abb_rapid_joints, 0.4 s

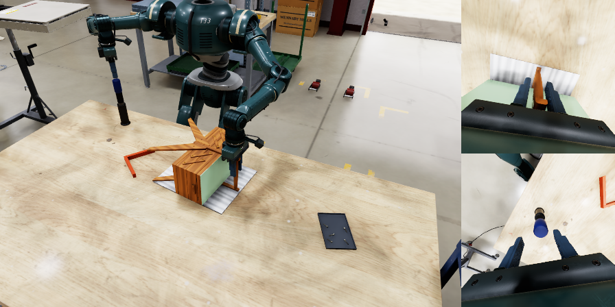R joints 70 69 -57 127 -87 106 -82, 351 -287 266, 0 0 -100, 67 74 0, 60. L joints 66 47 -68 62 -108 86 97, 553 406 104, 0 4 -100, 100 -10 0, 30. Torso joints 411. Base. Camera 1363 753 860, -72 -33 -61, -42 91 1
T_ROB_R: MoveAbsJ [69.6,69.2,-56.8,126.6,-87.3,105.6,-81.9], vmax, fine, tool0;
T_ROB_R: g_MoveTo 59.9;
T_ROB_L: MoveAbsJ [65.8,46.9,-68.2,62.1,-108.3,86.0,97.1], vmax, fine, tool0;
T_ROB_L: g_MoveTo 30.1;
Set_torso [411.0];
Set_base [0.0,0.0,0.0];

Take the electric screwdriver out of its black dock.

T_ROB_L: MoveAbsJ [68.4,48.1,-67.5,64.0,-107.7,89.5,97.6], vmax, fine, tool0;
